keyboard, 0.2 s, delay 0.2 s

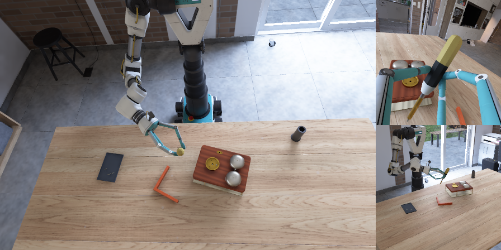R -107 818 346, 74 28 -62, -68 25 -69, 19, tips 0 -23 198, 4 12 195, -4 12 195. Base. Camera 1808, -8 86 50, 100 9 0

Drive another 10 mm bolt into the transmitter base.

> d34 f3 w3 k6 q7 l4
